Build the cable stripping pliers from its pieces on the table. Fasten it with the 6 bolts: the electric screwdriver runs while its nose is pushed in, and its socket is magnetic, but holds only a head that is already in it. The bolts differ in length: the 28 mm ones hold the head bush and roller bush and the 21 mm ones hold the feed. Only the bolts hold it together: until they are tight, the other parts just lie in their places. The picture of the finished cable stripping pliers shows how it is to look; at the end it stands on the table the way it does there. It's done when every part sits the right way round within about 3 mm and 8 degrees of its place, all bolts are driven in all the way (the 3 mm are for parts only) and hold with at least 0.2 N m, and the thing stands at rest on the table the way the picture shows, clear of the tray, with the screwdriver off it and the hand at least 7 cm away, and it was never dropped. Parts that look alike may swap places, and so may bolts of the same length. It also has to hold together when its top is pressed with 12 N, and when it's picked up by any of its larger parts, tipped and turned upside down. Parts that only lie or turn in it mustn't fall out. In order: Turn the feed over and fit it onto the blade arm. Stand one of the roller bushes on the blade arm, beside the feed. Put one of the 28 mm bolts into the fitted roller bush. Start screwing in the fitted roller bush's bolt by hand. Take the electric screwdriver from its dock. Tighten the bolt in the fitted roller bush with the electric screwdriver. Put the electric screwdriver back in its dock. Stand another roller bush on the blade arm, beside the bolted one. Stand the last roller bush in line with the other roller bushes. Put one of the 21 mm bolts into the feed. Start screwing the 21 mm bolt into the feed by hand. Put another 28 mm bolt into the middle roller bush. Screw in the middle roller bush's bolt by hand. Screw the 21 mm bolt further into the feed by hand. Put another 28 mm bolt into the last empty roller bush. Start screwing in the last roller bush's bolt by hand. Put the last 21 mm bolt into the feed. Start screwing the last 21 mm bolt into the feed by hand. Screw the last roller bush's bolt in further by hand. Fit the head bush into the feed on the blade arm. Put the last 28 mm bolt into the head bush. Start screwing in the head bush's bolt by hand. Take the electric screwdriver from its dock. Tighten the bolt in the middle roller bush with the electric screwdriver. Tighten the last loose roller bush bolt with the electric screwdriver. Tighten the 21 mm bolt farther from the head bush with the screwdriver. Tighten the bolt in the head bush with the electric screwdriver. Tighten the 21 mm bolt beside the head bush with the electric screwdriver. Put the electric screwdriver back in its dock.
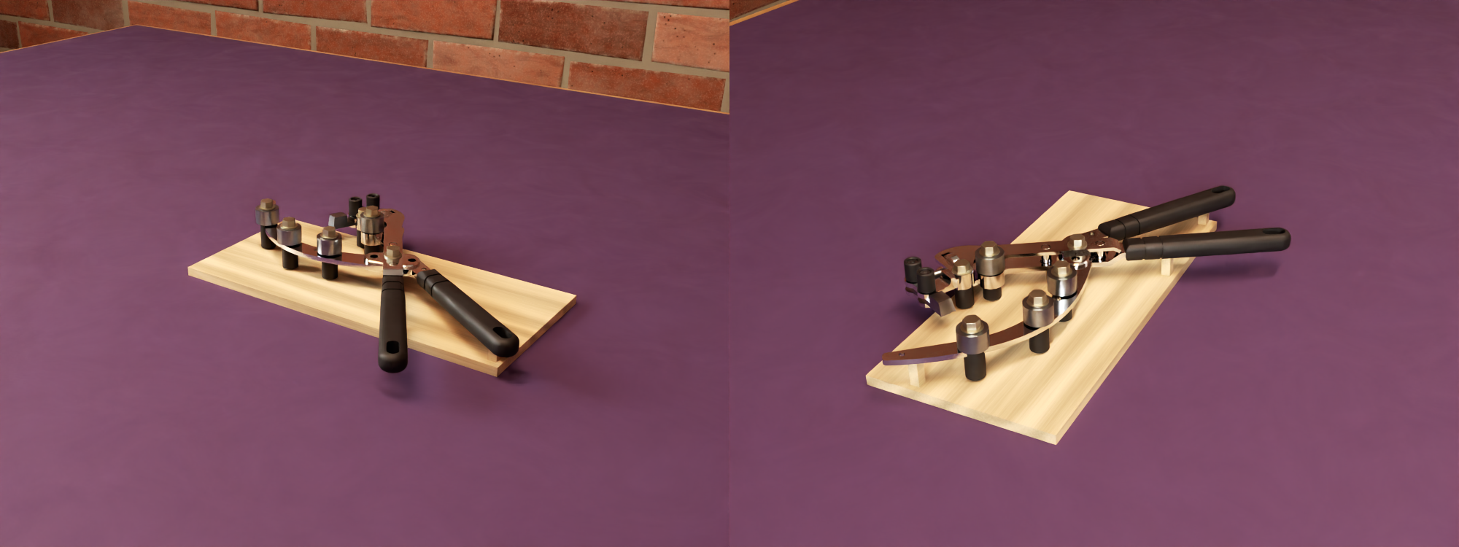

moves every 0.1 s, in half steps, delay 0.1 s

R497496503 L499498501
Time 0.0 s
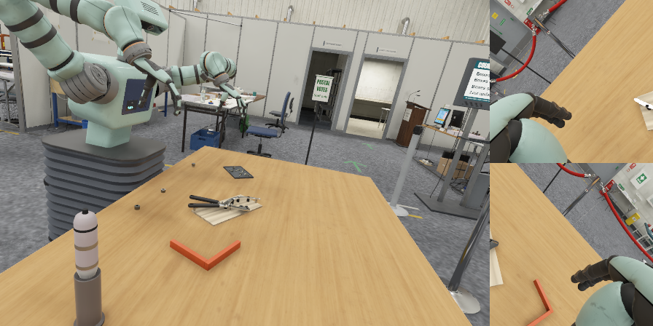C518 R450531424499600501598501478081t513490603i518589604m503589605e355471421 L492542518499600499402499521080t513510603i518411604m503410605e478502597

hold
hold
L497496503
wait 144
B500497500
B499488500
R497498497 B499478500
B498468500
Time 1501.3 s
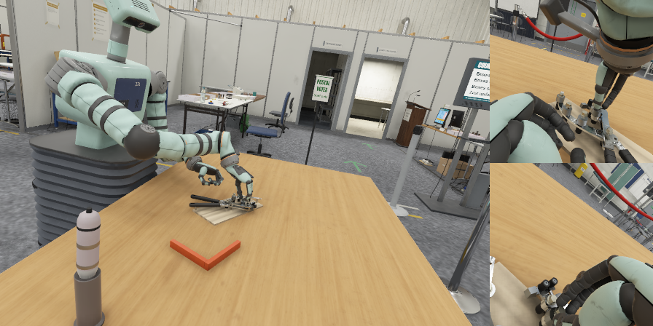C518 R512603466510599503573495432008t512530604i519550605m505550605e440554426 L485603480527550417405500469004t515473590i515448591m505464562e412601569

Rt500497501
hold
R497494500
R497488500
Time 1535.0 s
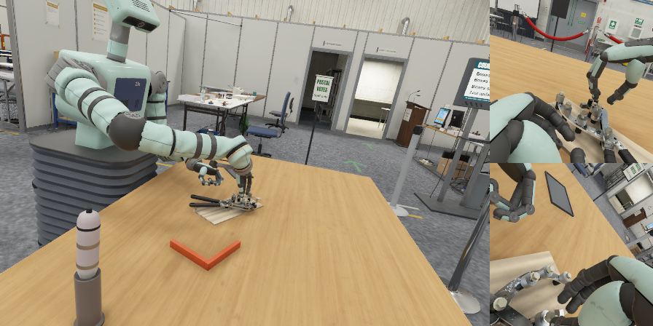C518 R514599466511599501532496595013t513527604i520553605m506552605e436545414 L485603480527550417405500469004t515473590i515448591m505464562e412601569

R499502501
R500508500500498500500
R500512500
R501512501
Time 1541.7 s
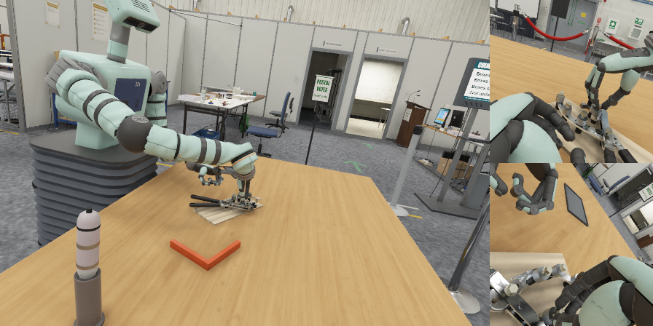C518 R514603466511599501522496597003t513531604i520546605m506547605e438548418 L485603480527550417405500469004t515473590i515448591m505464562e412601569

R499496501504540501500m500499500
R497498500506566500500
R497498500507584501500
R496498502510586501500i500499500
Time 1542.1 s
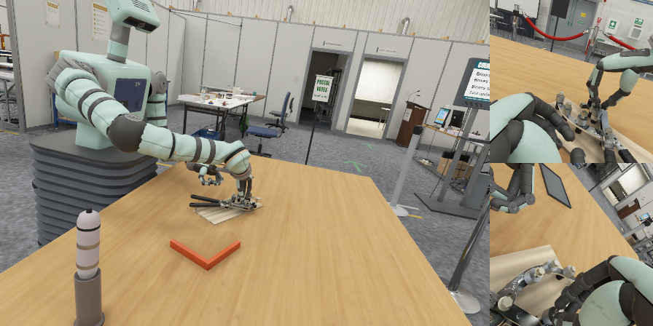C518 R514603466510600500558494581001t512532604i520545605m506546605e434543411 L485603480527550417405500469004t515473590i515448591m505464562e412601569

R494498503510582501500e487508488
R496498504510584501500m499498499
R499498501511592500500
R500498500511596500500
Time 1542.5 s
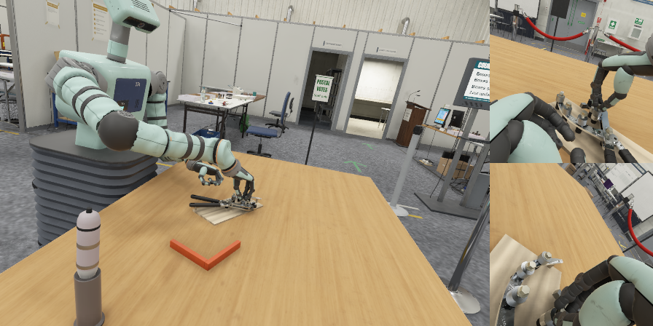C518 R513603466509600502595491529001t513533604i520545605m505547605e432549410 L486603480527550417405500469004t515473590i515448591m505464562e412601569

R500498503510596501500
R500496503509596503500
R499496501507594501500
R499496501506580503500e525524570
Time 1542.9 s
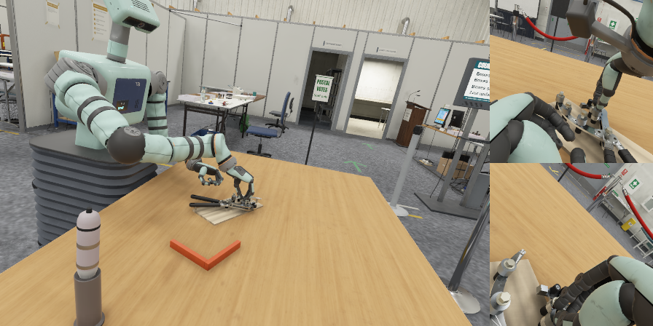C518 R513603466510599504590493457000t513533604i520545605m505546605e436558422 L485603480527550417405500469004t515473590i515448591m505464562e412601569

R497498503503560503500
R496498502501536501500
R496498502499514501500
R496498502499504501500
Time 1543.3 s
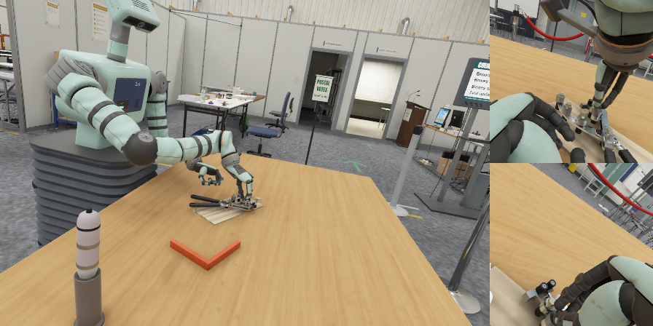C518 R513603466511599504568495427000t513533603i520544605m505547605e438560430 L485603480527550417405500469004t515473590i515448591m505464562e412601569

hold
hold
hold
Rt500499500i500501500m500500499
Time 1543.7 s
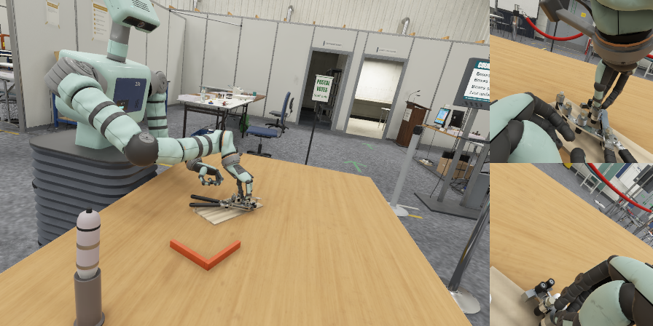C518 R512603466511599503567495426000t513533603i520545605m505547605e438561431 L485603480527550417405500469004t515473590i515448591m505464562e412601569

Rt500495501i500505500m501503500
Rt500493501i501507500m501505500
Ri500507500m500505500
hold
hold
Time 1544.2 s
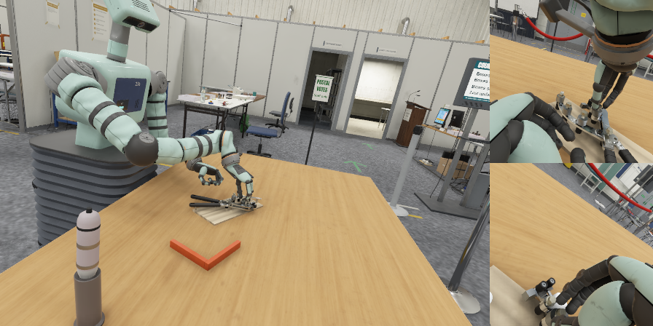C518 R512603466510599503567495426013t513527604i520552605m505552605e438561431 L485603480527550417405500469004t515473590i515448591m505464562e412601569

R500494500
R500490500
R499484501
R497478500
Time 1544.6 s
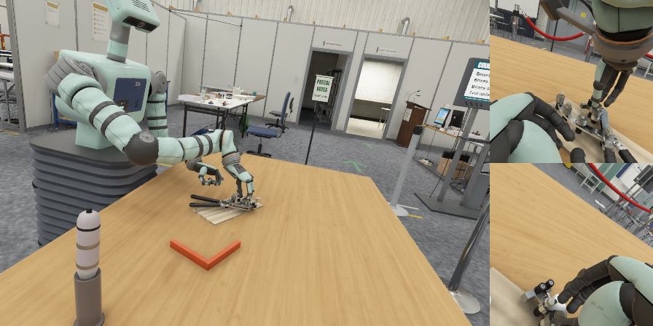C518 R513601466510599503567495426014t513526604i520553605m505553605e438560431 L485603480527550417405500469004t515473590i515448591m505464562e412601569

R497482500
R499490501
R499494501
hold
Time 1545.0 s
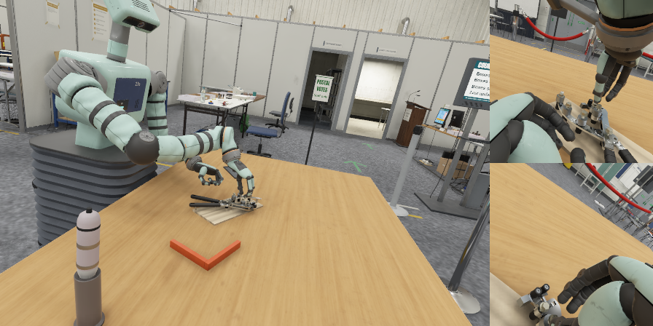C518 R513599466510599503567495426014t513526604i520553605m505553605e439560430 L485603480527550417405500469004t515473590i515448591m505464562e412601569

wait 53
R497494500 L499496501
L499492504e513498509
R499488499 L502478515e531496523
R500480497500498500500 L505460527e544492535
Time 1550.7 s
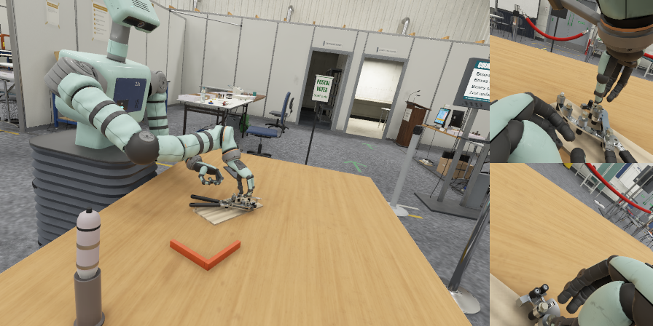C518 R512599466510599503567495426014t513526604i520553605m505553605e439559430 L486602481527550417405500469004t515473590i515448591m505464562e413601570

R500474497499490501500 L507450537e550488541
R497470497499482504500 L507444539
R495468493499474504500 L505456530e519494518
R494466489499468504500 L502476515
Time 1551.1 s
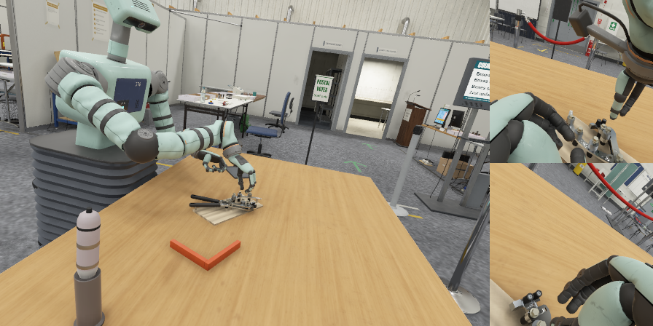C518 R513593465508600503574496433014t513526604i520553605m505553605e439557428 L487591489527550417405500469004t515473590i515448591m505464562e421599578

R494468486497466506500 L499490507
R497470486497466506500
R495470487497466506500e493472469
R494468489497464506500
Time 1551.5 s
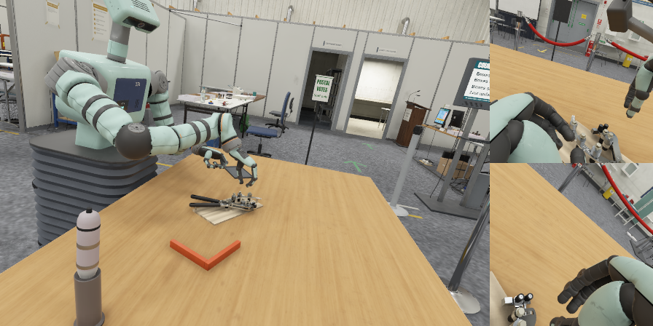C518 R512586461503600502591498458014t513526604i520553605m505553605e436551418 L488590490527550417405500469004t515473590i515448591m505464562e422599579

R495472490497468506500
R498476493497474506500
R498484496497482503500
R499490499
